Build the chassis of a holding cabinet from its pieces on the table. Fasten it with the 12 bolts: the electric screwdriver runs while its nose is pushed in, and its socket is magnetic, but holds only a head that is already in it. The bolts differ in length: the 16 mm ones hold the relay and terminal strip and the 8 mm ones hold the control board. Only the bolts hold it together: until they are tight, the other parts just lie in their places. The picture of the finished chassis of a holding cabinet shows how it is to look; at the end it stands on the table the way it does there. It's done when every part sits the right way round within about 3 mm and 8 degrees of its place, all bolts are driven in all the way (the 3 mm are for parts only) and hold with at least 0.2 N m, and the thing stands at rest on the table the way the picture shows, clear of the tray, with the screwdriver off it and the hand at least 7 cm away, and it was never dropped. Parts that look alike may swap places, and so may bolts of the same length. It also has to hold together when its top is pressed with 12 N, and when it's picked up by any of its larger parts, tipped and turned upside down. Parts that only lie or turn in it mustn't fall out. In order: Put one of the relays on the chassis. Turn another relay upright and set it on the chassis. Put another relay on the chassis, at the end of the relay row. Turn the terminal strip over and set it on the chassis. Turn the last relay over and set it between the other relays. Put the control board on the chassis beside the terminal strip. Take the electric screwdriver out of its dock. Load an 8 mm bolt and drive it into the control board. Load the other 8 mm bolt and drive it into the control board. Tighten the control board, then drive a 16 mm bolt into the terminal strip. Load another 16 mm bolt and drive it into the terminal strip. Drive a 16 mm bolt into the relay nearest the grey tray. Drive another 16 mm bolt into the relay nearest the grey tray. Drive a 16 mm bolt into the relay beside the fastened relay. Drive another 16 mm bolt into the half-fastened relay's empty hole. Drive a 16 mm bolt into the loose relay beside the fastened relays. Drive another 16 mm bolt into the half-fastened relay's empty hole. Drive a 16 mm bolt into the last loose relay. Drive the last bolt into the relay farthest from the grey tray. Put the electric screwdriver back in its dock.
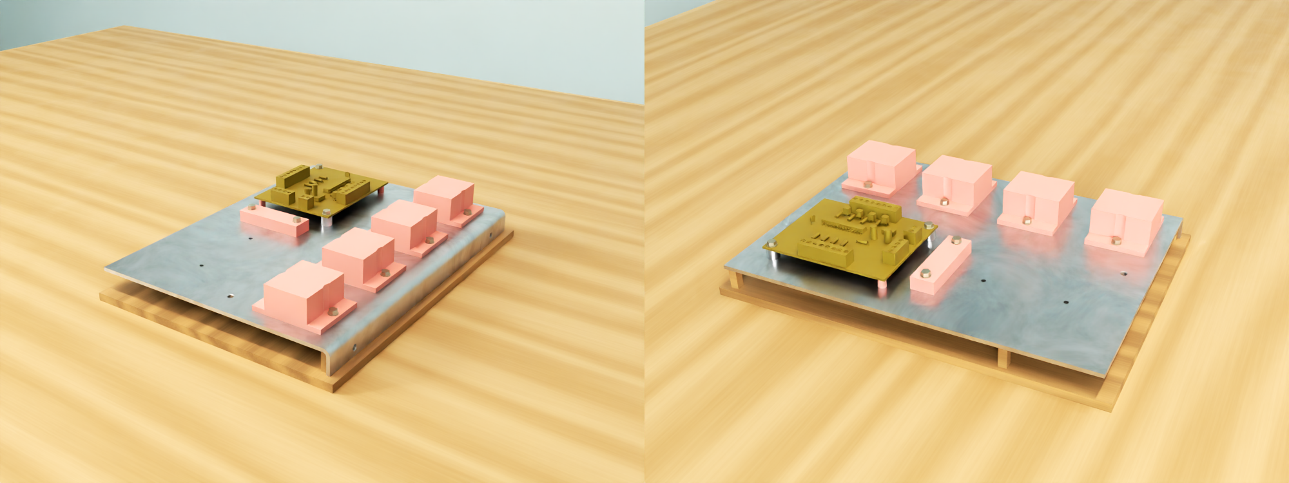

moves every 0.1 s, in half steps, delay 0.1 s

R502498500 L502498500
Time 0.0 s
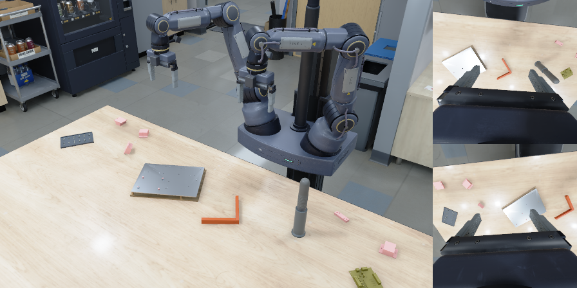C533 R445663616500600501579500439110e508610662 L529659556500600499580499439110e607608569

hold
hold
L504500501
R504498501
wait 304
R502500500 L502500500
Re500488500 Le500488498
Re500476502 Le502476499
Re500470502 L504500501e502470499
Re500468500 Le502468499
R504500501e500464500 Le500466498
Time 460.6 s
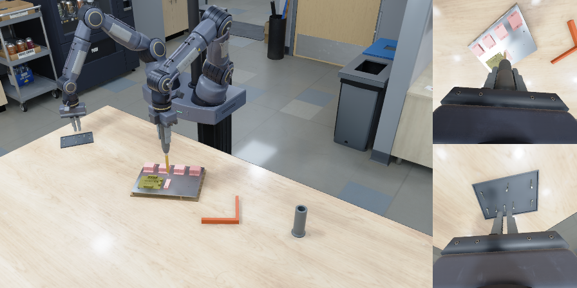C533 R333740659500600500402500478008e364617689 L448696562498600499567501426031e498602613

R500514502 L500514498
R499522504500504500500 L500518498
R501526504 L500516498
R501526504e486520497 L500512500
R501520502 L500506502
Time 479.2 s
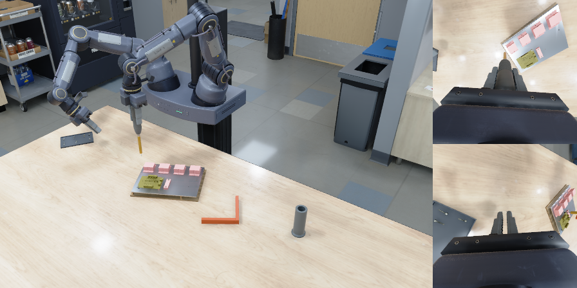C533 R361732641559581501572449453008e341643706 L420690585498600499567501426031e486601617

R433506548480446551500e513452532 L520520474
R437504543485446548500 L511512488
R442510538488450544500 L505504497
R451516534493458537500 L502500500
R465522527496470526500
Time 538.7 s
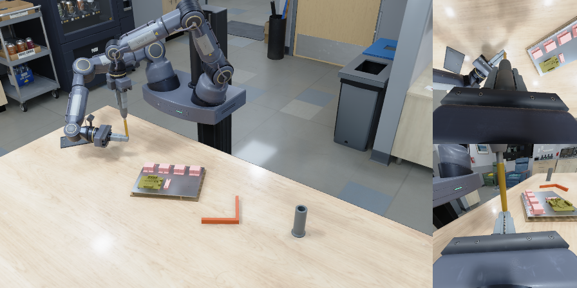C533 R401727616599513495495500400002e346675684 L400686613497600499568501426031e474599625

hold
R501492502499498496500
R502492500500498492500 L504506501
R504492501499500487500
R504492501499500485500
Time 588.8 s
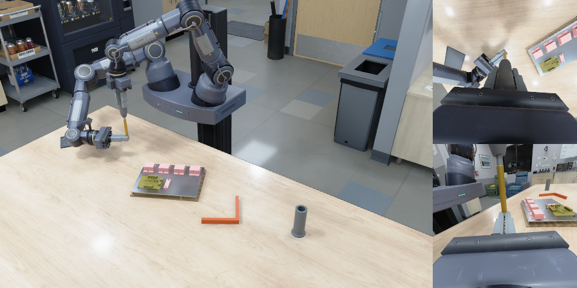C533 R402726616600500496496500400002e347684685 L400686614497600499568501427031e474599626

hold
hold
R502500500
hold
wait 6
R495498503 L501494502
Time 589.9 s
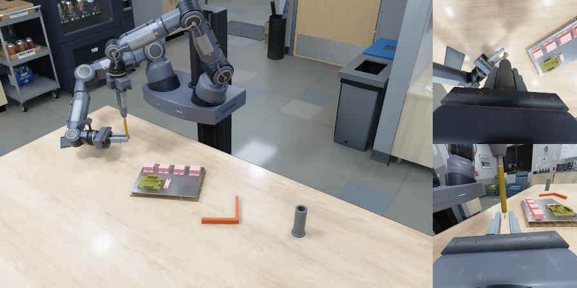C533 R402726616600500496496500400017e347684685 L400686614497600499568501427031e474599626

R487500503501500502500 L502492500
R471502510506502508500 L501486502
R455504516513502515503 L503480503
R436506526524504528500 L508476500
R420506533532506538497e479432528 L515478495
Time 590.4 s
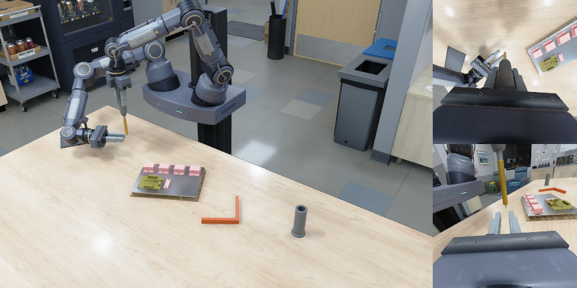C533 R395726618600506495494505400017e345680686 L400684614497600499568501427031e475598626

R410510543541512546500 L530482486e527494498
R407514548545516554496 L546488480
R401514547545520556500 L563498469
R393518547544524558500e506414520 L579514461
R395512543538528556500 L584516456
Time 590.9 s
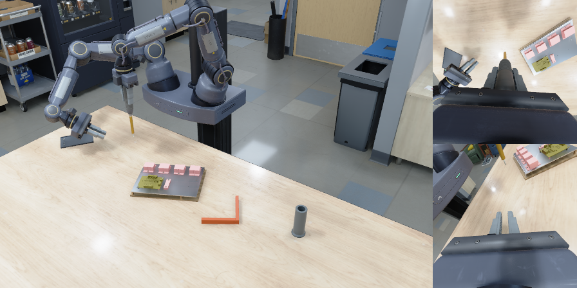C533 R370730629586551493473535410013e342656694 L410681609497600498568501427031e484596626

R399510544534530555500 L589520455
R396510548532534555503 L589520455
R394508549528538556500 L586516458
R394506549524542557500 L586516458
R396504548520542556500e528448504 L588516459
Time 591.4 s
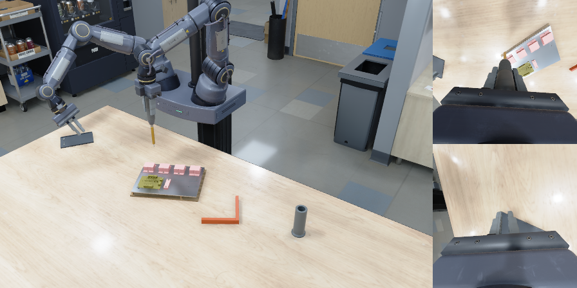C533 R341733642546588495429534439013e347635698 L433687597497600499568501427031e499593627

R410508543515536549503 L581518461
R425518538511530542495 L573520461
R446524529507524532500 L561520469
R467524519504514519500 L546518478
R483522510502506511505 L532512487
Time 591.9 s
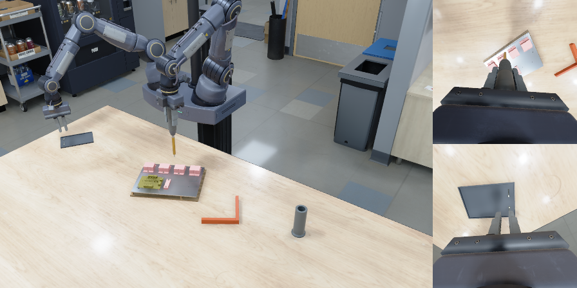C533 R318737652505600499405504470016e352626697 L454693586497600499568501427031e508593629

R495516505 L518508494
R501508502 L507502497
L502498500
hold
hold
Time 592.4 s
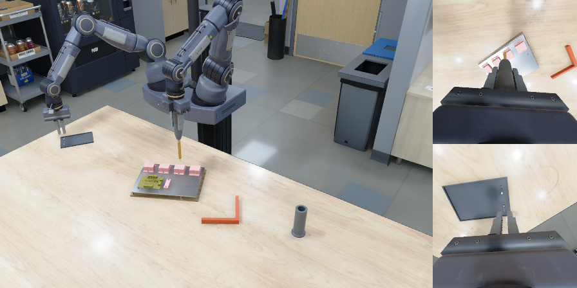C533 R316741653500600500404500472011e352627695 L458695584497600498568501427031e509594628

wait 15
L502500500
R502502499499502506500 L504506499
R503506497497502512500 L504514499
R506514493494502515500 L502522499
R506520493495502513500 L502524500
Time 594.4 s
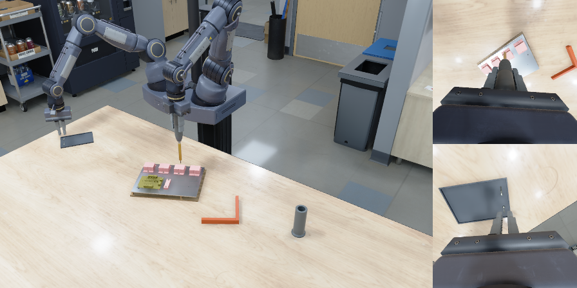C533 R316742653494600499404494473011e353626694 L458698584497600498568501427031e508594628

R503526497498502510500 L500520500
R502524499 L500514500
R502516500 L501510502
R500506502 L501508502
R501502502
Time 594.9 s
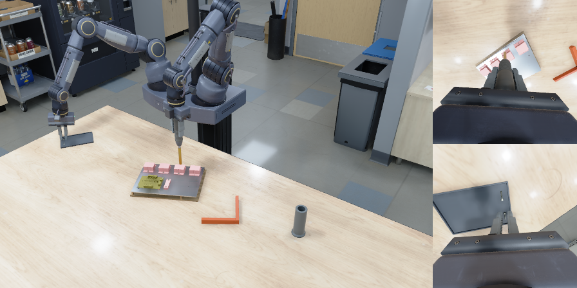C533 R317748652489599497404488474011e355628690 L458702583497600498568500427031e506595625

L504506501
hold
R500498500500500500496
hold
hold
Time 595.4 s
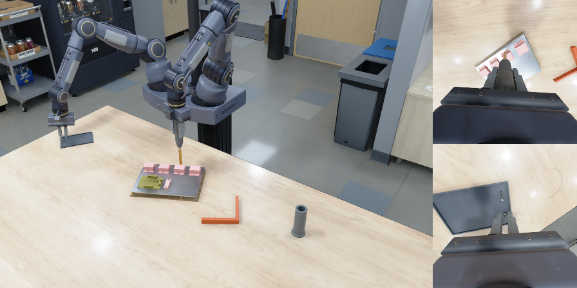C533 R316748652489599497404488474011e354628690 L458704583497600498568501427031e506596624

R501498502500500500497
hold
hold
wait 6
L501500502
R502498500 L501502502
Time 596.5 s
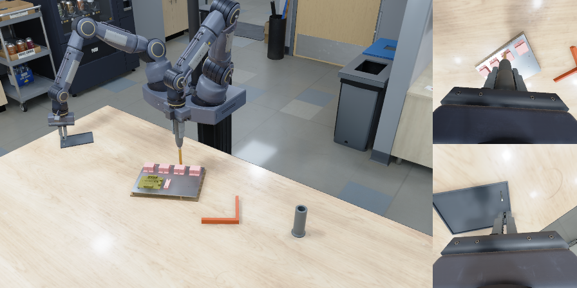C533 R316748652489599497404489474006e354628690 L458704583497600498568501427031e506596624

R506496501 L500504500
R507498504 L500504500
R507500504 L502506500
R508500502 L502510500
L502510500
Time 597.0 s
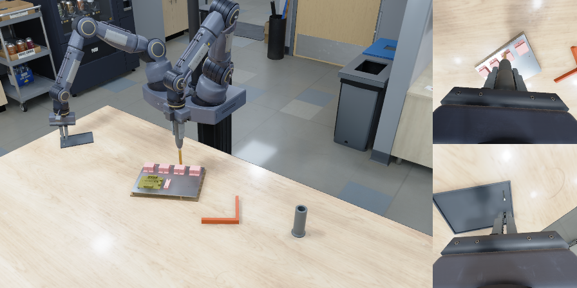C533 R318748652489599497404489474006e355628690 L458705583498600499568501427031e505596623

R502498500500500502504
hold
R502498500500500500500
hold
L501506502
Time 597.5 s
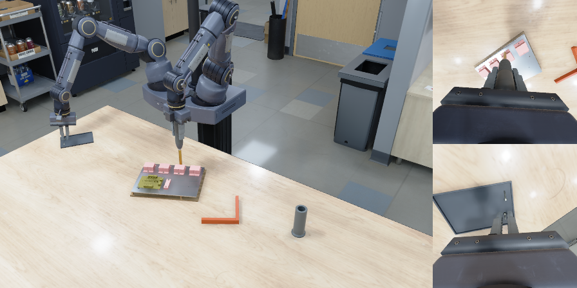C533 R318748652488599497404488474010e355627689 L458705583498600499568501427031e505596623

hold
hold
hold
hold
hold
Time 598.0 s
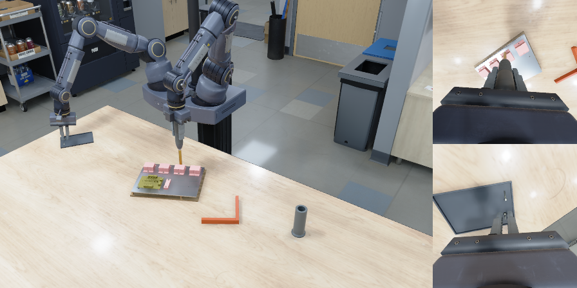C533 R318748652488599497404488474010e355627689 L458705583498600499568501427031e505596623

hold
hold
hold
hold
R501498504501500496500 L501506502
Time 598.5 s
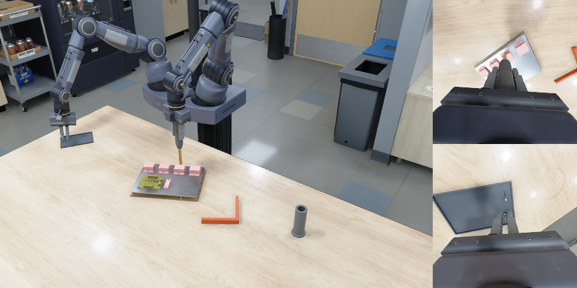C533 R318748652488599497404488474010e355627689 L458705583498600499568501427031e505596623

R499498506502502492500 L501508502
R498498510503502488500 L501508502
R500500510503502486500 L501508502
R500502508503502488500
R501502504502502492500
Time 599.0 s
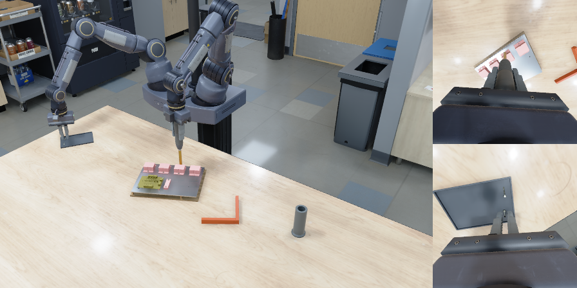C533 R318749654498600500403498476010e352630692 L458706583498600498568500427031e505596622

R501500502501500496500
R500500502
hold
L502508500
hold
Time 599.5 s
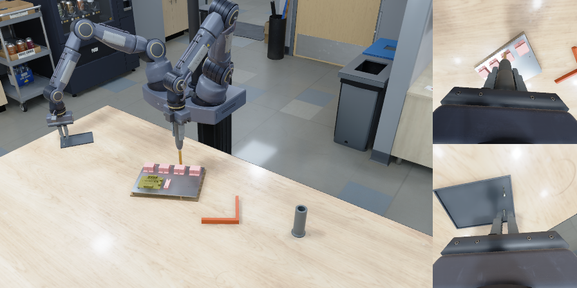C533 R317749654500600500403500476010e351631693 L458706583498600498568500427031e505596622

L502508500
hold
L501508502
hold
hold
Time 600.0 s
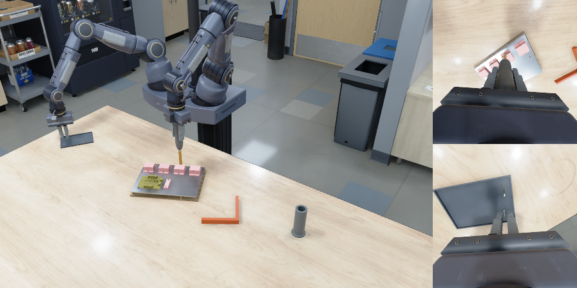C533 R317749654500600500403500476010e351631693 L458706583498600499568500427031e505597622

hold
hold
hold
hold
hold
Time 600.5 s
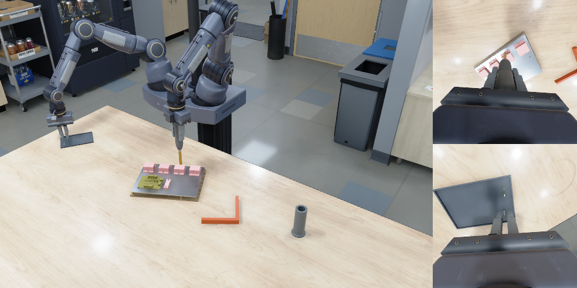C533 R317749654500600500403500476010e351631693 L458706583498600499568500427031e505597622

hold
L503506503
hold
hold
hold
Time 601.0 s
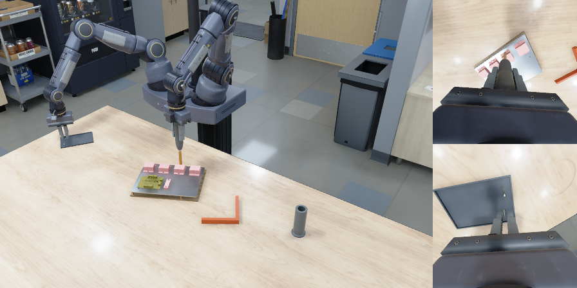C533 R317749654500600500403500476010e351631693 L458707583497600498568501427031e505597622

hold
L501508502
hold
L504506501
L504506501
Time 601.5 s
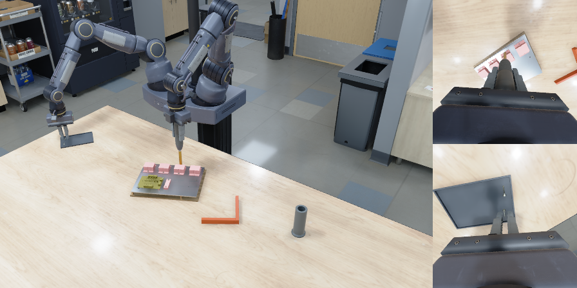C533 R317749654500600500403500476010e351631693 L458707583498600498569500427031e505597622

hold
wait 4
R502498500500500500490
L503500503500498500500
L503496503500494500500
L501494502500492500500
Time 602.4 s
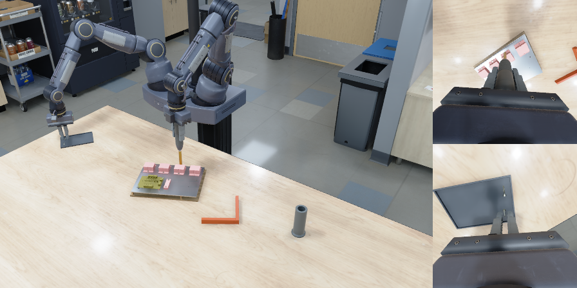C533 R317749654500600500403501476010e351631693 L458706583497600498568501427031e505596622

L501496502
L501494502500498500500
L501492502
L501488502
L501488502
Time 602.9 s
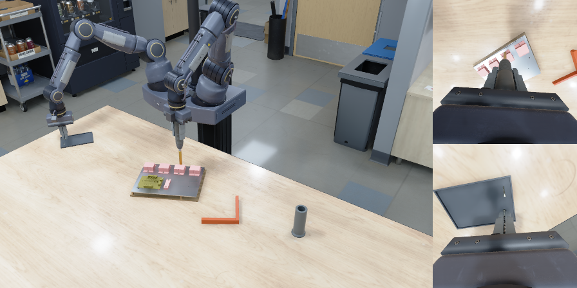C533 R318749654500600500403501476002e351631693 L459706583497600498571501430031e505596623

L500492500
hold
hold
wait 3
L501496502
R500492500 L501492502
